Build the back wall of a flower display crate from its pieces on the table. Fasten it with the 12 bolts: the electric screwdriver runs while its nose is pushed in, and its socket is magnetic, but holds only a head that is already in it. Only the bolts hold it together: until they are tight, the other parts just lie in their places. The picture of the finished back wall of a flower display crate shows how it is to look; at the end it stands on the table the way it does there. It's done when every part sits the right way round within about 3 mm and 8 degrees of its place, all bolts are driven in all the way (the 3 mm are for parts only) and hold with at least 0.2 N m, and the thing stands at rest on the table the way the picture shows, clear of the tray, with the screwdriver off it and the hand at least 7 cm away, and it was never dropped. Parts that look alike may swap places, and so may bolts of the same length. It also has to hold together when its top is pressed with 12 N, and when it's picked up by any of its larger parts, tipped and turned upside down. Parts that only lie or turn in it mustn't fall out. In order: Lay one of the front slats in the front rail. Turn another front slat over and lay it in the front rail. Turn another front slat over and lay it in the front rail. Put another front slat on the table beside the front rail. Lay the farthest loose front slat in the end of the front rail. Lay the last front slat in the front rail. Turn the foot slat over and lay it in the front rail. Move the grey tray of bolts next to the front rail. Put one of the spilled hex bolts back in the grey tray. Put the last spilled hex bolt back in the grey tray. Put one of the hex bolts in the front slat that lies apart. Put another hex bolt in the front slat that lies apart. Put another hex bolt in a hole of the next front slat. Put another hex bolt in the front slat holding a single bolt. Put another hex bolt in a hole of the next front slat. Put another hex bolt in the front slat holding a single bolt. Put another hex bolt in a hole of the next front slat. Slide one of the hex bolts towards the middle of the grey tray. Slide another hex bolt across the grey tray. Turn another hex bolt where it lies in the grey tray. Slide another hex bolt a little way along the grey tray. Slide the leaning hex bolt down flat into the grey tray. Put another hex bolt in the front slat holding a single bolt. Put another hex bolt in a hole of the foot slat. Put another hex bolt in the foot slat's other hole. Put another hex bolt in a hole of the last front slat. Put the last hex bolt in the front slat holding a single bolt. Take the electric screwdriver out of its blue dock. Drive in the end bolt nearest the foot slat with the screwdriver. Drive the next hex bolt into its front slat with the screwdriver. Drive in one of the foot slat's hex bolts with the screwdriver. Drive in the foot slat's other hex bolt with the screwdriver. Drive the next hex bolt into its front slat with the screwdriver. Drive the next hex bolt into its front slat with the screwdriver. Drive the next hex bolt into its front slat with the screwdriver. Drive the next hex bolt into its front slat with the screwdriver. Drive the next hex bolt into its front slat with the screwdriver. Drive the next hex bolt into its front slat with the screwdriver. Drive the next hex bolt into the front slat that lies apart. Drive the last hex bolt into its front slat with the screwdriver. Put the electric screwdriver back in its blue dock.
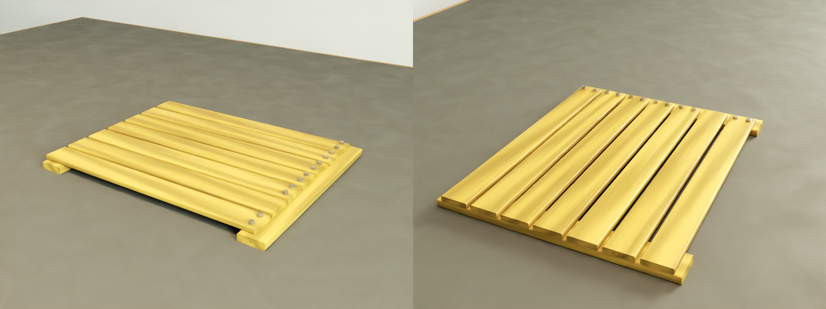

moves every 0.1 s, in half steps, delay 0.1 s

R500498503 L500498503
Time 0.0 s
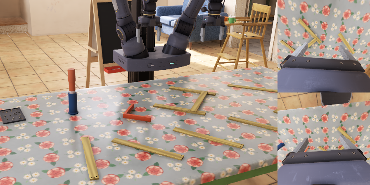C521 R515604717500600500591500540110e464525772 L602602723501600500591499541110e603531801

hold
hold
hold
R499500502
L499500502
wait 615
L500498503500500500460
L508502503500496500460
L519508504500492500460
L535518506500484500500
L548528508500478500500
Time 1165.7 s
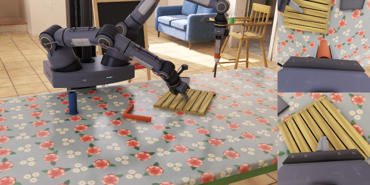C521 R565666670551576540562500421000e466585655 L605610695500600501531499595034e534531723

L497488500
hold
hold
hold
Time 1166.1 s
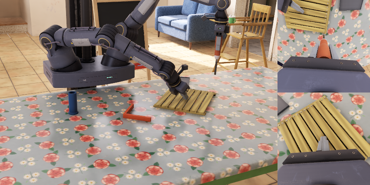C521 R565666670551576540562500421000e466585655 L605608695500600501531499595034e534531723

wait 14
R494502501
R494494501
R486480499499498502500 L497496500
R478464496499498502500
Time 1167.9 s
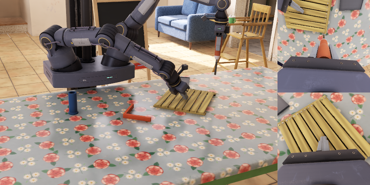C521 R565666670550576540562500422000e465585655 L605608695500600501531499595034e534531723

R461452489496494502500
R444448481495492504500
R426446473495488506500 L488494499500502500500
R413450466494486508500 L479490495
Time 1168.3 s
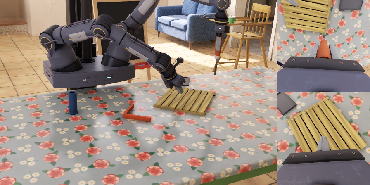C521 R556656667547578540565499424000e461574651 L605608695500600501531499595034e534531723

R405452460493484510500 L459486488498504499500
R405454457493484510500 L441484482498504499500
R406454456491484508500 L420480474500506500500
R406454459492484507500 L406474466500508500500
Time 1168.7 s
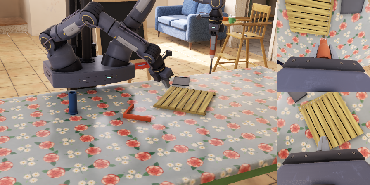C521 R537647659538583541573500432000e449559646 L596606692501600501533499594034e529527726

R401454462492484507500 L398472463500508500500
R400454464491484508500 L400472467500508500500
R400454461491484508500 L399474466500508503500
R401458459491484508500e434458492 L399474466500508503500
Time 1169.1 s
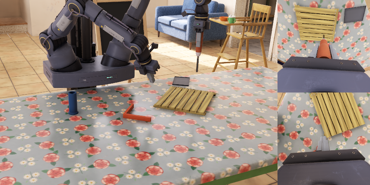C521 R517637650529587539580500440000e436547643 L576601684501600501539499592034e519521733

R402464458490484507500 L400476464500510500500
R399466456490482507500 L398478463500510500500
R396468456491482506500 L397480464500508500500
R396468456491484506500 L397480464499508502500
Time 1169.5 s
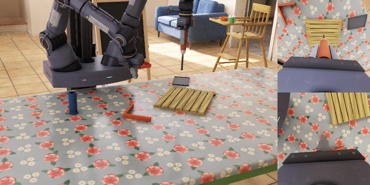C521 R497630641521591536587500450000e422538642 L555597676501600501545498589034e514518739

R396468456490484507500 L394484465499508502500
R402468458490484507500 L394490465500508500500
R405470457489482505500 L393494464500510500500
R405472457489482505500 L393494464500510500500
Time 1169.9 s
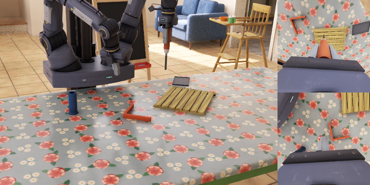C521 R476623632513594531592500461000e408531645 L533594668501600501550498587034e512517742

R399472458489484505500 L394492465499508502500
R395468458489484505500 L393492464499508502500
R396472459489484505500 L394494465500508500500
R399478458489484505500 L397496464500508500500
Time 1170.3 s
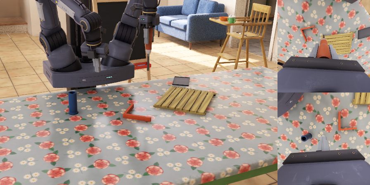C521 R455617623508597525596499472000e395526649 L511593660501600501556499583034e511517738

R398482453488484503500 L397496462499510502500
R397482447488482503500 L395496460499510502500
R398484450488482503500 L395498460500508500500
R402484455488484503500 L398502460500508500500
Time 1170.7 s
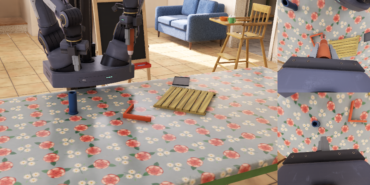C521 R434614612503598517599500484000e385523654 L490593652501600501561499579034e508517728

R399488456489484502500 L400508461499510502500
R395492453489484502500 L400514464499510502500
R397494454487484501500 L400518464499508502500
R408492460487484501500 L402518465499508502500
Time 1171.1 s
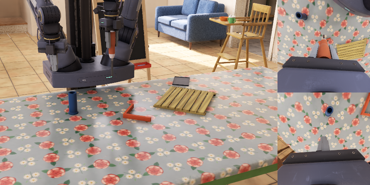C521 R412612602501600509600500496000e377522659 L469596644501600501566499575034e502518714

R419490465489484502500 L399516466500508500500
R434490472492488501500 L398514467500508500500
R454492479493492500500 L396514469499510502500
R469496488494494501500 L401512469499510502500e444530444
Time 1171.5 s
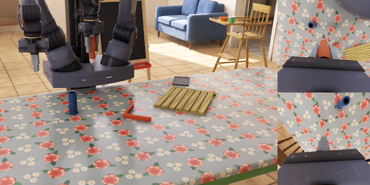C521 R396610595500600502600499506000e372522662 L447600636501600501570498571034e490521700

R485496494 L411512472497508500500
L429510475497506500500
L449508482499504502500
R502498504 L467506488
